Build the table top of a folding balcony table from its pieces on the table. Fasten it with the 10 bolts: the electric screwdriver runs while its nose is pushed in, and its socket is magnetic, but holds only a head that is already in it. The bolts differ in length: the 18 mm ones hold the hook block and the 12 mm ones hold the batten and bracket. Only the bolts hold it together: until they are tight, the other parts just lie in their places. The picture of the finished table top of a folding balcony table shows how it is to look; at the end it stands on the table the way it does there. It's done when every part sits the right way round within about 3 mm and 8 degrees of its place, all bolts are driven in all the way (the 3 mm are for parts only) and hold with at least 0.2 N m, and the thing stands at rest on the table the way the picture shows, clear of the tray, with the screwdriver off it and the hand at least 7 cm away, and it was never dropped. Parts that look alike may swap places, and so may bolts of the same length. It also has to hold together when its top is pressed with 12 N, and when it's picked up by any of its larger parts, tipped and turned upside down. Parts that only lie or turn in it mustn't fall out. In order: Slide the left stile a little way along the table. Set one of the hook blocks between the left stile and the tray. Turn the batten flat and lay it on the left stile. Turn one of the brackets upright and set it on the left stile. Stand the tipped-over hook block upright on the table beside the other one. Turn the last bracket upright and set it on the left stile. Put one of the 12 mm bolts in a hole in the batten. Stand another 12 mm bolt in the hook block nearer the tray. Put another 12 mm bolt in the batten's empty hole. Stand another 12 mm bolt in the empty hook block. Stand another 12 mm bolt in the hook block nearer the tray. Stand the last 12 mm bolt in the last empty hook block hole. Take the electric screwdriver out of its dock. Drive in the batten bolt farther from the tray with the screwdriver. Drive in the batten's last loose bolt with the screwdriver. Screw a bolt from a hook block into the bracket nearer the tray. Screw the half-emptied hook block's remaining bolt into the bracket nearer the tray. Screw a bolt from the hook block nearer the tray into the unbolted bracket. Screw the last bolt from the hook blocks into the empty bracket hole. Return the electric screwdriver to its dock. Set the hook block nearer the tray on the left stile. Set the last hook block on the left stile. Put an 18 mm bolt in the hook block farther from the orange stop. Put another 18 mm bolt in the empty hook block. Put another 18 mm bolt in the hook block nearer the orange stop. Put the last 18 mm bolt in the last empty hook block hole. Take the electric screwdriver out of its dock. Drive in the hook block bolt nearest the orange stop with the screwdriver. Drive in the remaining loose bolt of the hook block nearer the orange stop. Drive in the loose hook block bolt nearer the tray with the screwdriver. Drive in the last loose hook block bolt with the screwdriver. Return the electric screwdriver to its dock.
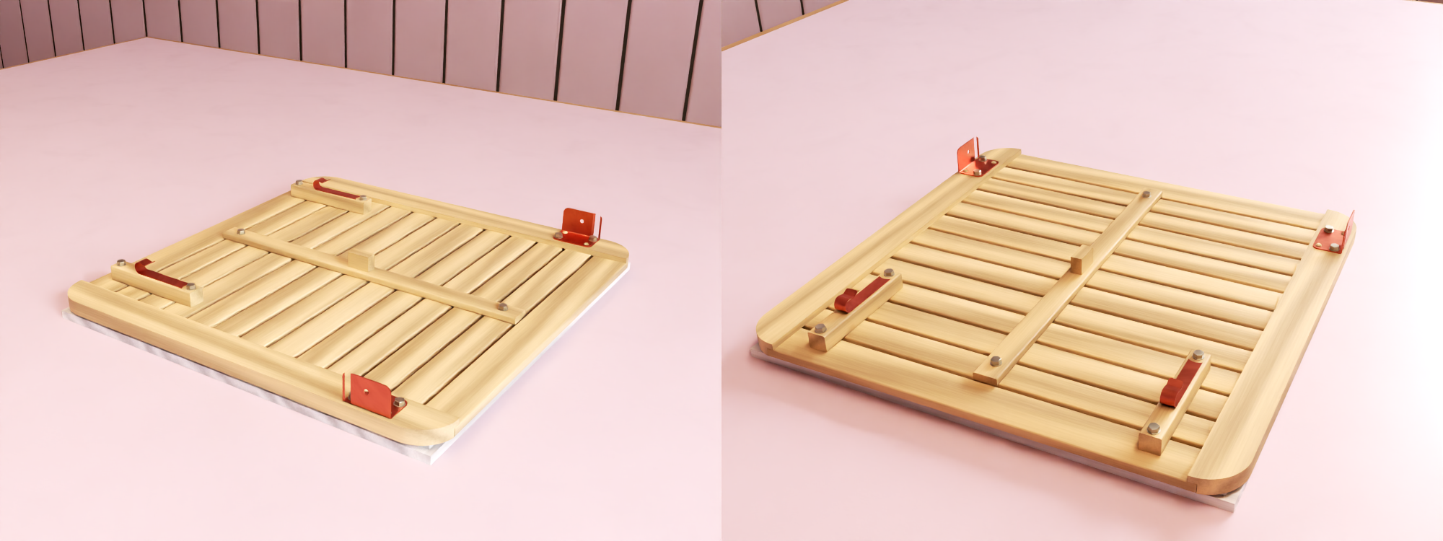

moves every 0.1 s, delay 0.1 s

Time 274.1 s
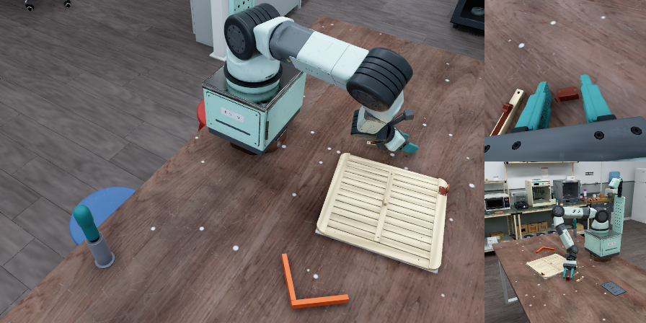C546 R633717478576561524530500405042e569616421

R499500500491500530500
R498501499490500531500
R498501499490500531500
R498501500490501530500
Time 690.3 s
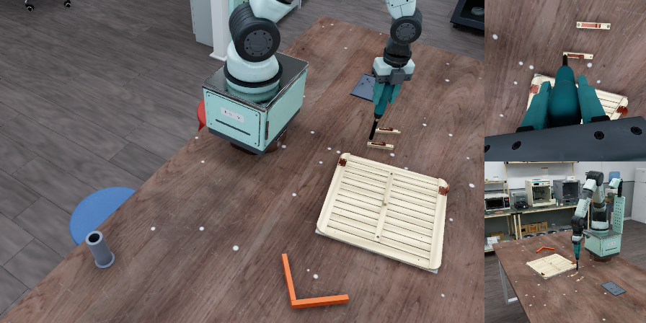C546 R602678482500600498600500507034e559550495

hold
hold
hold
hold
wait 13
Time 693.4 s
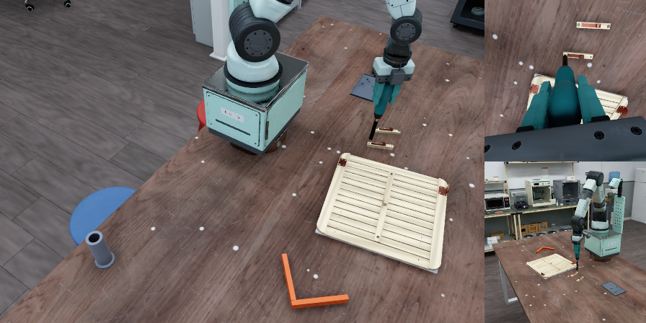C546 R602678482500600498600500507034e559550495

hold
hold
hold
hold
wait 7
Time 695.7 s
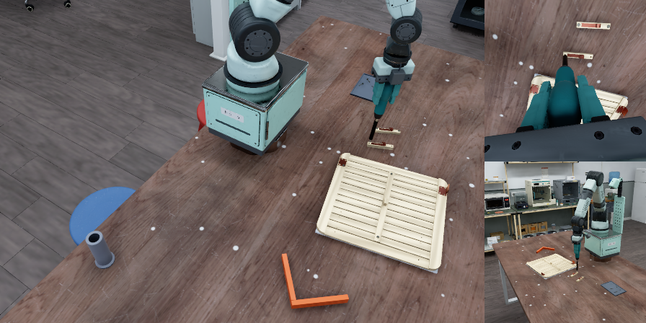C546 R602678482500600498600500507034e559550495

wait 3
R498493498
R494484495
R483479487
R471480478
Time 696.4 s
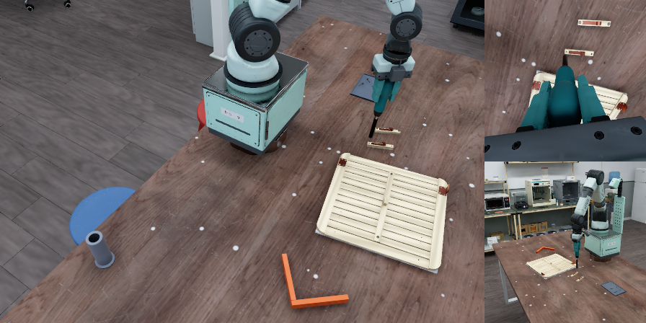C546 R600673480501600498600500507034e556549495

R464486472
R462492469
R464499471
R469506476
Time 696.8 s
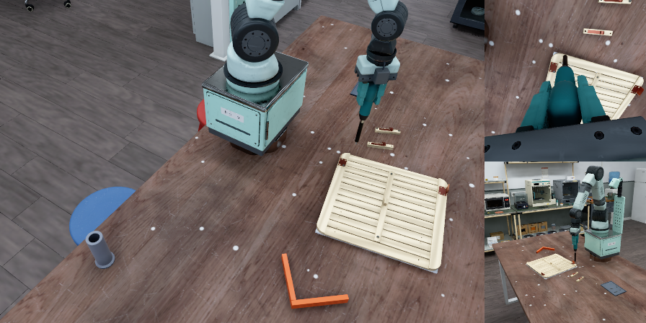C546 R584669468501600498600499507034e544542489

R480511484
R490514492
R496511497
hold
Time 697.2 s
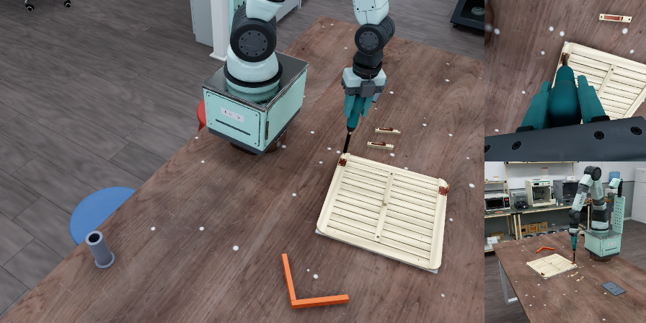C546 R576674462500600498600500507034e544542484

hold
hold
hold
hold
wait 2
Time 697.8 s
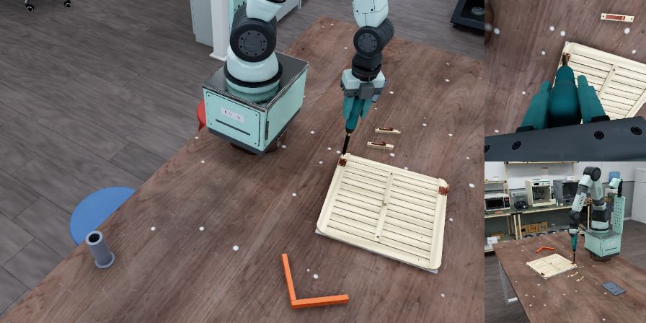C546 R576674462500600498600500507034e545543483

hold
hold
hold
hold
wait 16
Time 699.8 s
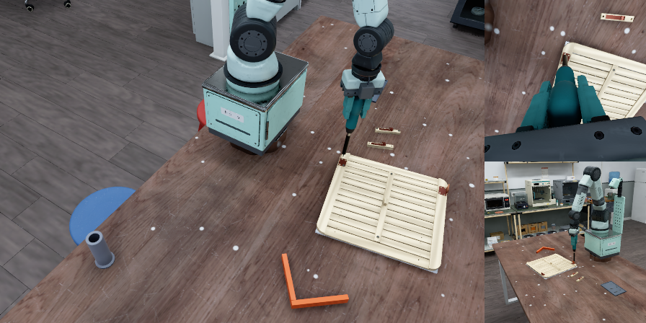C546 R576674462500600498600500507034e545543483

hold
hold
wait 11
R501500500
R501502500
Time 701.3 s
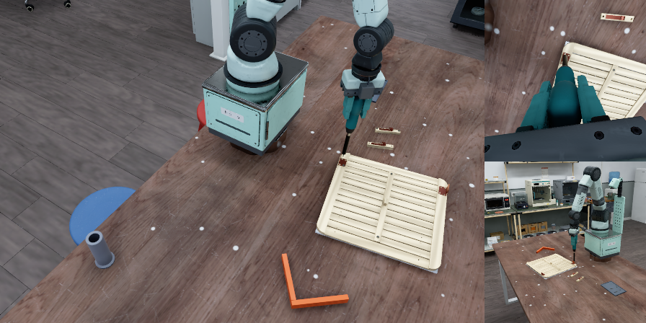C546 R576674462500600498600500507034e545543483

R500504500
R500505500
R500504500
R499502500
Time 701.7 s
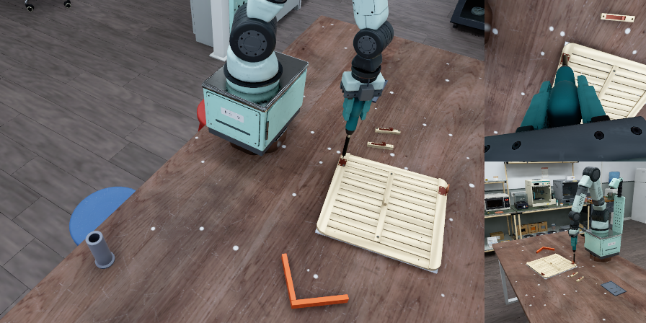C546 R577676462500600498600500507034e547544483

R499502500
R500503500
R500504500
R500505500
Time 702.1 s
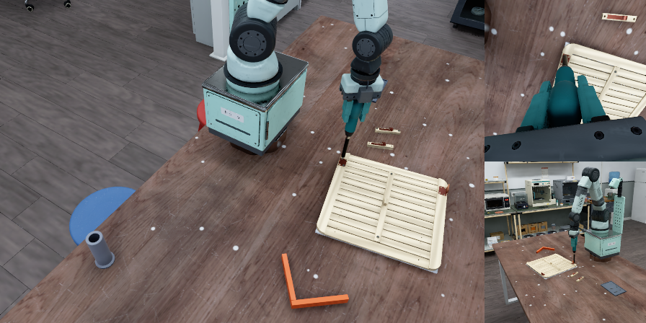C546 R576678462500600498600500507034e548544482

R500505500
hold
R500499500
hold
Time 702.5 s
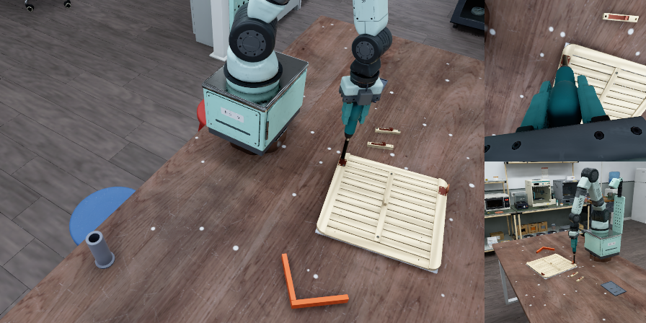C546 R576679462500600498600500507034e550545481

hold
hold
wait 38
R500503500
R500504500
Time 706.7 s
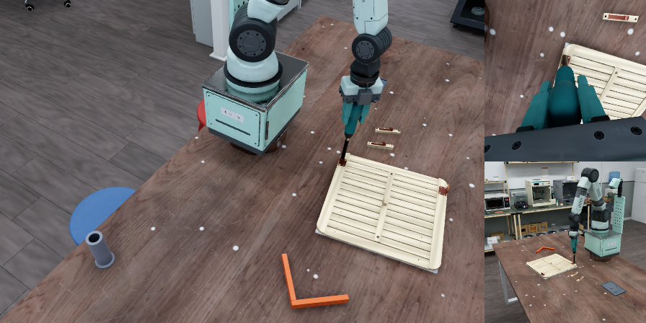C546 R576679462500600498600500507034e550545481

R500504500
hold
R500503500
hold
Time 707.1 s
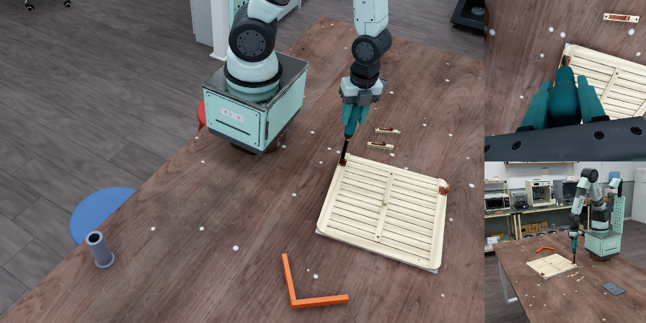C546 R576680462500600499600500507034e550546481

R500504500
hold
hold
R500503500
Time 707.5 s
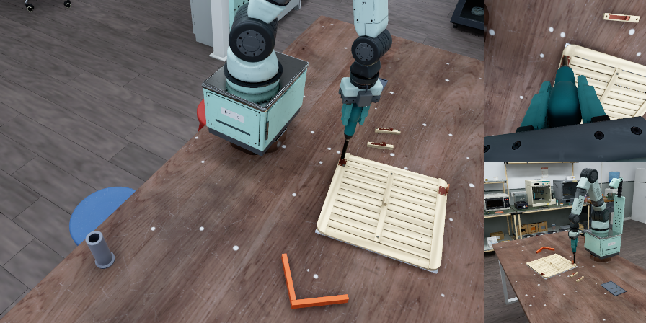C546 R576680462500600499600500507034e551546481

hold
R500504500
hold
hold
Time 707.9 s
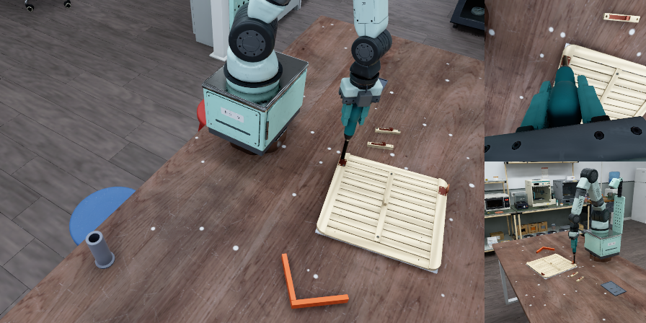C546 R576680462500600499600500507034e551546480

hold
R500504500
hold
hold
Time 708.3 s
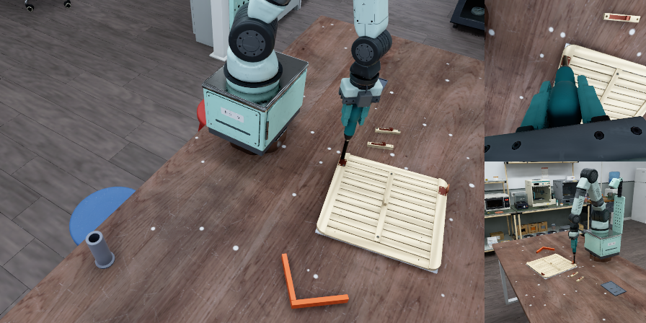C546 R576681462500600499600500507034e551546480

hold
hold
R500504500
hold
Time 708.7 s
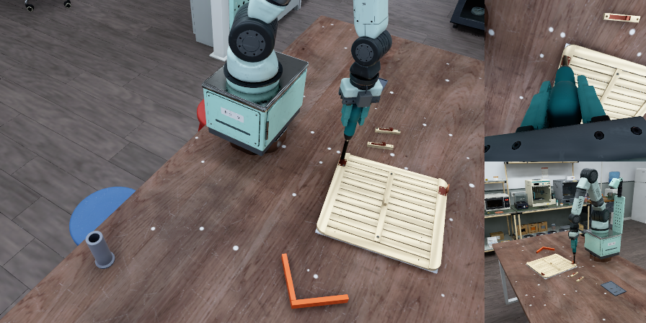C546 R576681462500600499600500507034e551546480

hold
hold
R500504500
hold
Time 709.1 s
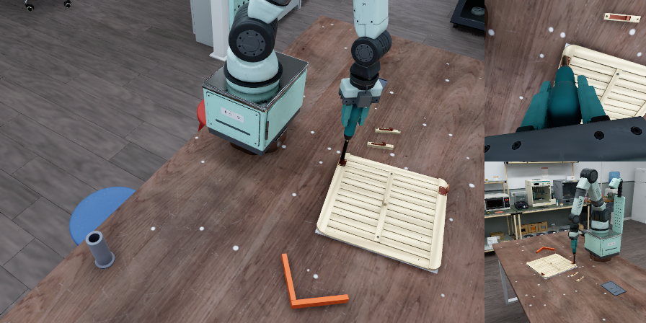C546 R576681462500600499600500507034e551546480

hold
hold
hold
R500504500
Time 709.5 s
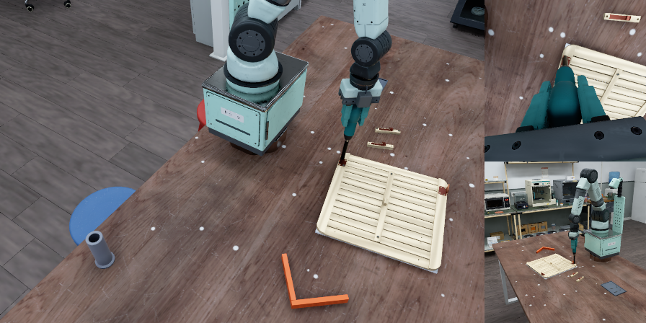C546 R576681462500600499600500507034e552546480

hold
hold
hold
hold
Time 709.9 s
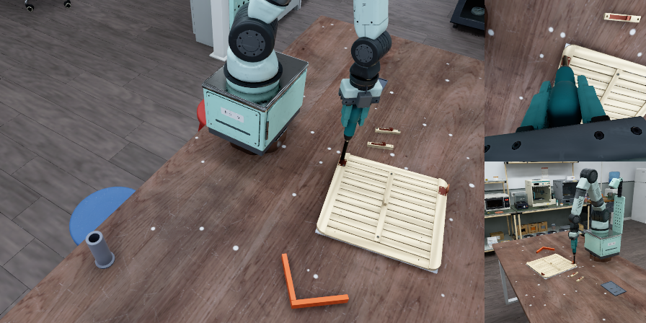C546 R576681462500600499600500507034e552546480

hold
R500504500
hold
hold
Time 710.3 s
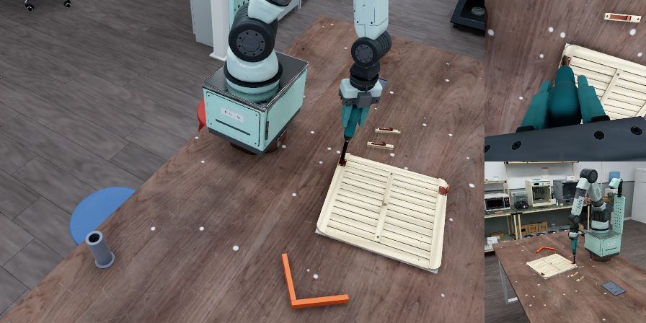C546 R576681462500600499600500507034e552547480

hold
hold
hold
hold
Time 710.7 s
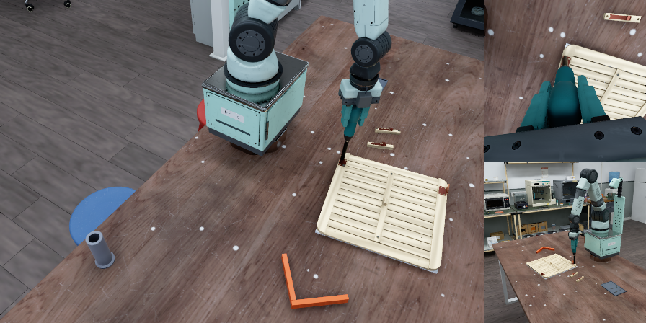C546 R576681462500600499600500507034e552547480

hold
R500502500
R500497500500498500500
R500493500500497500500
R500492500500497500500
R500492500
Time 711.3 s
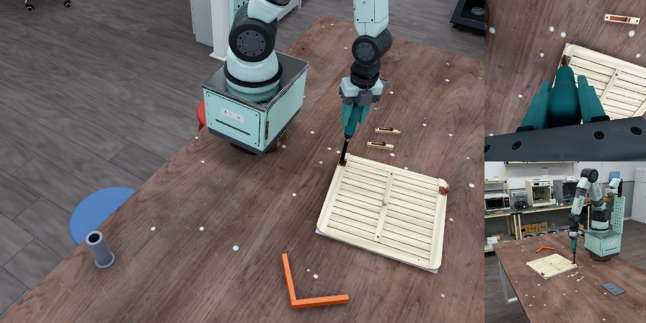C546 R576679462500600499600500510034e550546481

R500495500
hold
hold
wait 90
R501493500
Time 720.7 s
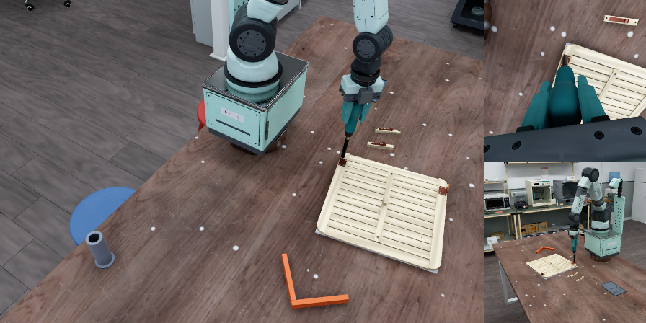C546 R576678462500600499599500511034e549545482

R502483501
R509478510
R521478522
R530483530
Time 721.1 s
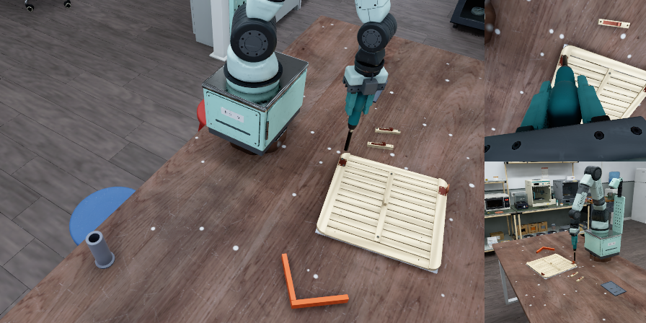C546 R579671465500600499599500511034e544542485

R534491535
R537498538
R537503538
R535506537
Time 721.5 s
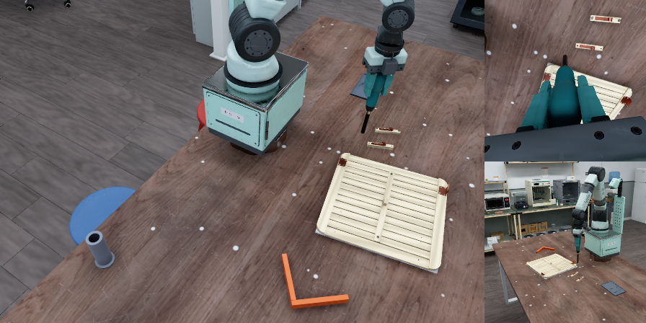C546 R595668481500600498599501511034e546543493

R534509535
R530513531
R524516525
R516517516
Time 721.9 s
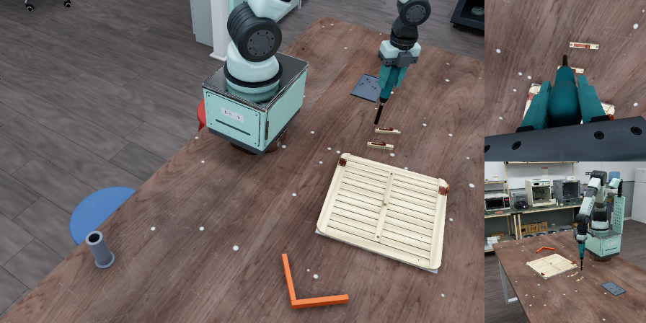C546 R608673495500600498599501511034e557550501

R508517508
R503512502
R501505500
hold
